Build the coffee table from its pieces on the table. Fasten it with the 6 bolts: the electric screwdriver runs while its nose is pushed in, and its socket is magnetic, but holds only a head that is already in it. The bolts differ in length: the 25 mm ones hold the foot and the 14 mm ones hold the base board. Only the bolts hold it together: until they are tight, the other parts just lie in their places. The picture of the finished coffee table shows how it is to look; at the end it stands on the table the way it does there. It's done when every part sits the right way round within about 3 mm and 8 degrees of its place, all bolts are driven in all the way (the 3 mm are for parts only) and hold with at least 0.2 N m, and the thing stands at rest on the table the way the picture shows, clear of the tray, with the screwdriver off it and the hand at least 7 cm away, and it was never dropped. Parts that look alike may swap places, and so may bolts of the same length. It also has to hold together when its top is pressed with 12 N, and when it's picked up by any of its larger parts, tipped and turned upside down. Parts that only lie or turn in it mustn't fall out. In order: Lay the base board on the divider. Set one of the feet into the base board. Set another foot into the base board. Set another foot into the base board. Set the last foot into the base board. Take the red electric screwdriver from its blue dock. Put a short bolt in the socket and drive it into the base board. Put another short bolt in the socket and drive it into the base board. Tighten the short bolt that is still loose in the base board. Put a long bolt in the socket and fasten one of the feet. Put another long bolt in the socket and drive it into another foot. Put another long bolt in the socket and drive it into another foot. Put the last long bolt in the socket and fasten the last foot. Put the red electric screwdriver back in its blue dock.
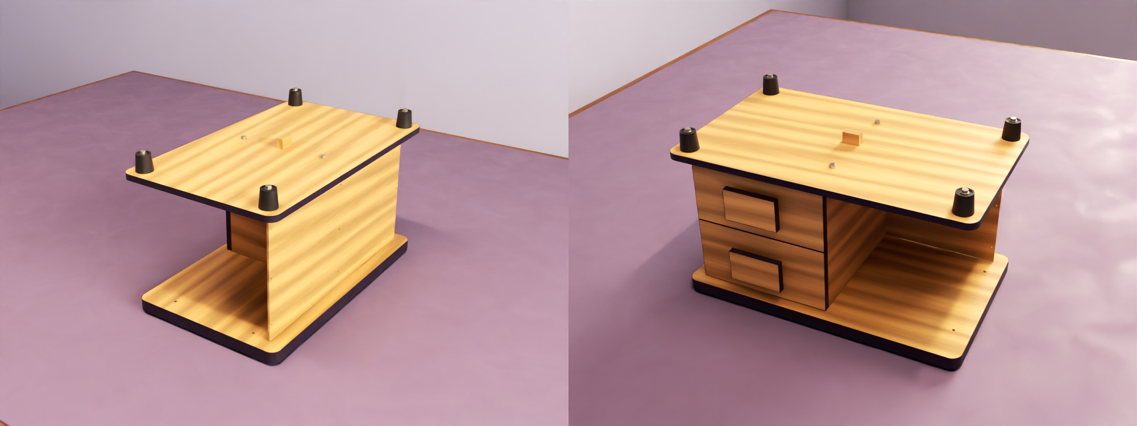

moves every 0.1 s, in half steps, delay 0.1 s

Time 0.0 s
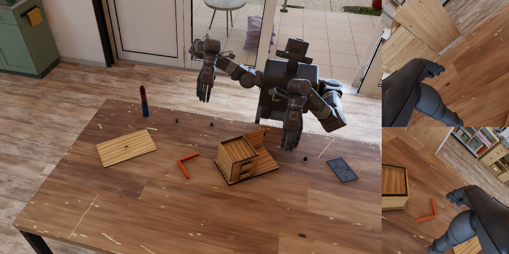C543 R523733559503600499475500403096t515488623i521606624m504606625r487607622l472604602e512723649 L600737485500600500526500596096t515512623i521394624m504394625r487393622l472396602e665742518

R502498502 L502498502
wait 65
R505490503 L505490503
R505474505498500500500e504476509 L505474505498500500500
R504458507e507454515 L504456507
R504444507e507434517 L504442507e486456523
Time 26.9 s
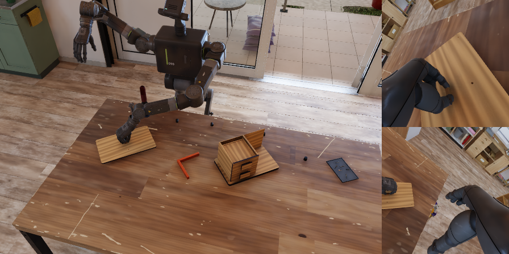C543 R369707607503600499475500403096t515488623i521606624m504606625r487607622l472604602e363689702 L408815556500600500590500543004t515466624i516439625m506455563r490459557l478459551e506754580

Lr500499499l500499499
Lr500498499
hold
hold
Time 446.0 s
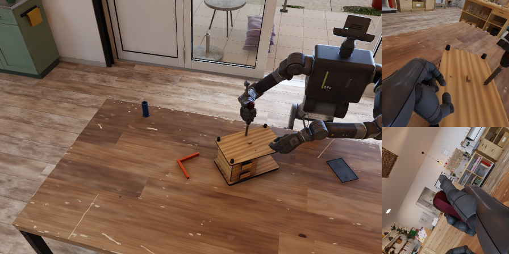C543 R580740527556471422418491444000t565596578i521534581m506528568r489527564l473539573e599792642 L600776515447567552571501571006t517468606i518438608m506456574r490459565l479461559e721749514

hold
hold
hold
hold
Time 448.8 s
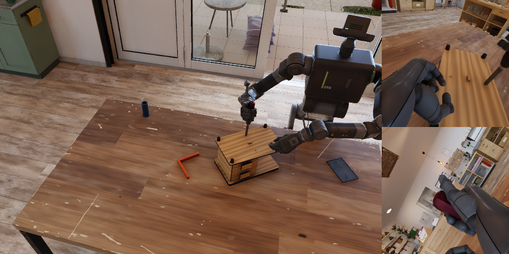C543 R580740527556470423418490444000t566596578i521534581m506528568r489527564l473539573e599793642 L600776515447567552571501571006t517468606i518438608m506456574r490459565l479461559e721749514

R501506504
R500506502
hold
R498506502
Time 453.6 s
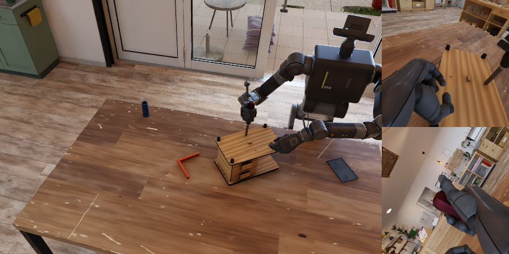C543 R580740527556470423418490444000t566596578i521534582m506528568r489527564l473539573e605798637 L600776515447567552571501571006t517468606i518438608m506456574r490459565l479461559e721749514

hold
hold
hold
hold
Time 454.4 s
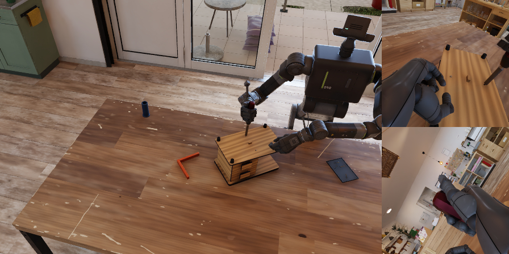C543 R580740527556470423418490444000t566596578i521534582m506528568r489527564l473539573e605798637 L600776515447567552571501571006t517468606i518438608m506456574r490459565l479461559e721749514

hold
hold
hold
hold
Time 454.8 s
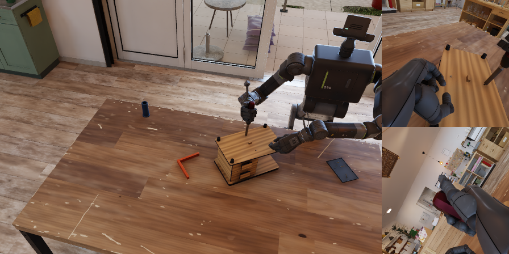C543 R580740527556470423418490444000t566596578i521534582m506528568r489527564l473539573e605798637 L600776515447567552571501571006t517468606i518438608m506456574r490459565l479461559e721749514

R502504502
hold
hold
R503506504
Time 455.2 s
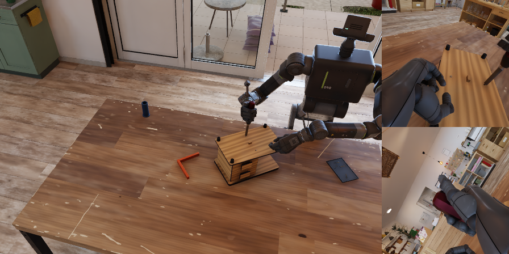C543 R580740527556470423418490444000t566596578i521534582m506528568r489527564l473539573e605798637 L600776515447567552571501571006t517468606i518438608m506456574r490459565l479461559e721749514

hold
hold
R503504504
hold
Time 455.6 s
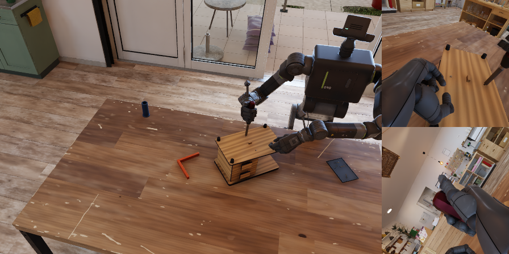C543 R581740528556470423418490444000t567596578i521534582m506528568r489527565l473539573e605798637 L600776515447567552571501571006t517468606i518438608m506456574r490459565l479461559e721749514

R503506504
Rr500501494
R501506504
R499506504
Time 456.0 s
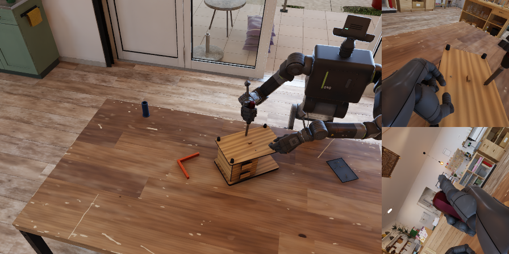C543 R581740528556470423418489444000t567596578i521534582m506528568r489527564l473539573e605798637 L600776515447567552571501571006t517468606i518438608m506456574r490459565l479461559e721749514

hold
R498506502
hold
R498506500
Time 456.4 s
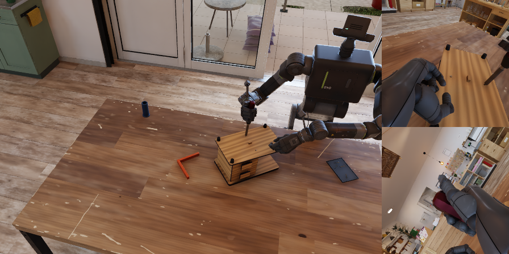C543 R580740528556470423418489444000t567596578i521534582m506528568r489527564l473539573e605798637 L600776515447567552571501571006t517468606i518438608m506456574r490459565l479461559e721749514

hold
R500506500
R502506500504500497500
R502506500
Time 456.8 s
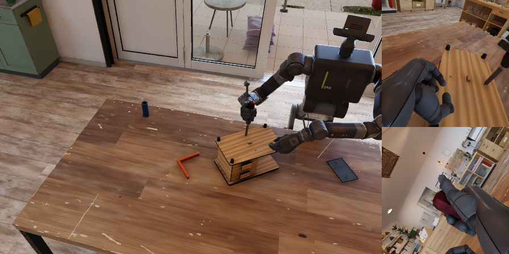C543 R580740528556470423418490444000t567596578i521534582m506528568r489527564l473539573e605798636 L600776515447567552571501571006t517468606i518438608m506456574r490459565l479461559e721749514

R502506500
hold
R504504501
hold
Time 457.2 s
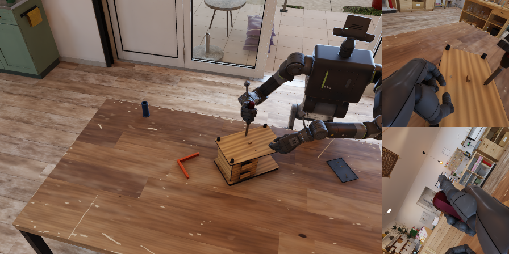C543 R580740527556470423418490444000t567596578i521534582m506528568r489527564l473539572e605798637 L600776515447567552571501571006t517468606i518438608m506456574r490459565l479461559e721749514

R504506501
hold
R503506504
hold
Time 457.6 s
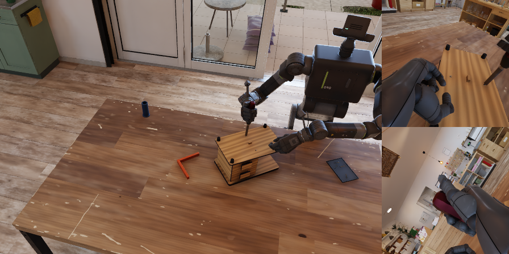C543 R581740527557471423418490444000t567596578i521534582m506528568r489527564l473539572e605798637 L600776515447567552571501571006t517468606i518438608m506456574r490459565l479461559e721749514

R503506504
hold
R501506506
hold
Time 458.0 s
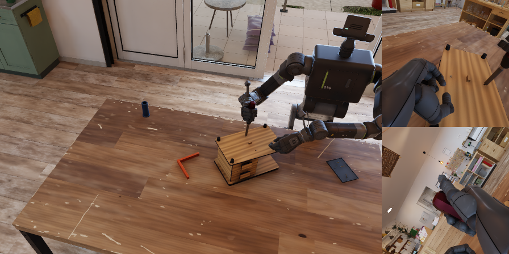C543 R581740528557471423418489444000t567596578i521534582m505528568r489527564l473539572e605798637 L600776515447567552571501571006t517468606i518438608m506456574r490459565l479461559e721749514

R499506504
hold
R496506503
hold
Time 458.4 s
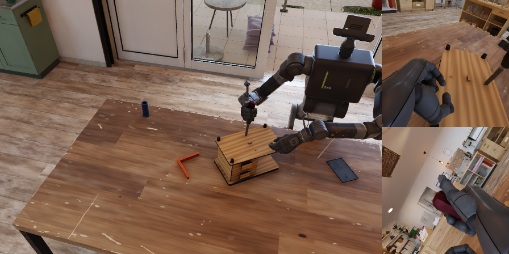C543 R581740528557470423418489444000t567596578i521534582m506528568r489527564l473539572e605798637 L600776515447567552571501571006t517468606i518438608m506456574r490459565l479461559e721749514

R498506500
hold
hold
R502506502
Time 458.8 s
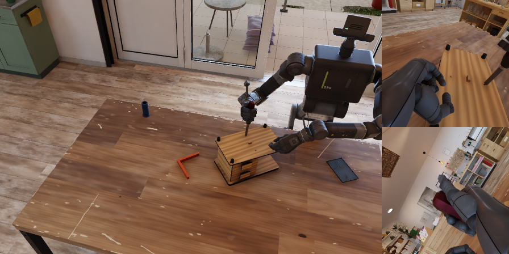C543 R580740528556470423418490444000t567596578i521534582m506528568r489527564l473539572e605798636 L600776515447567552571501571006t517468606i518438608m506456574r490459565l479461559e721749514

hold
R502506502
hold
hold
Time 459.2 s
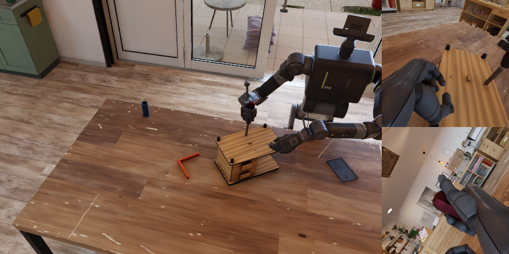C543 R580740528556470423418490444000t567596578i521534582m506528568r489527564l473539572e605798637 L600776515447567552571501571006t517468606i518438608m506456574r490459565l479461559e721749514

hold
hold
Re513508495
hold
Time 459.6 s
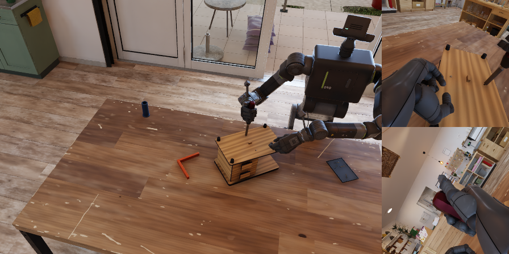C543 R580740528557470423418490444000t567596578i521534582m506528568r489527564l473539572e606798636 L600776515447567552571501571006t517468606i518438608m506456574r490459565l479461559e721749514

hold
hold
R500502502
R500498502
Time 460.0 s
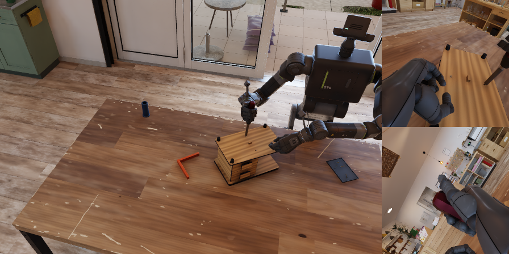C543 R580740528557470423418490444000t567596578i521534582m506528568r489527564l473539572e606799635 L600776515447567552571501571006t517468606i518438608m506456574r490459565l479461559e721749514

R500494502
R501492504
R501492504
hold
